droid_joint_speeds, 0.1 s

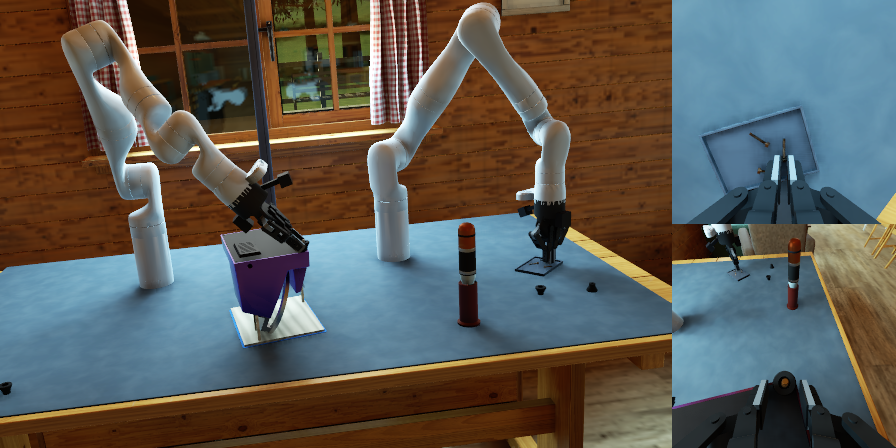R joints 0 36 -33 96 -32 37 86, 494 46 214, 0 67 -74, 100 -4 -4, 33. L joints -44 40 26 113 -31 34 65, 262 696 33, 0 0 -100, -43 90 0, 6. Camera 1786 22 599, -96 8 -27, 11 99 -8

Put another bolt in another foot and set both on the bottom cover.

[-0.07, -0.08, 0.00, -0.03, 0.01, 0.13, -0.02, 0.61, 0.05, -0.12, 0.08, -0.04, 0.11, 0.19, -0.05, 1.00]
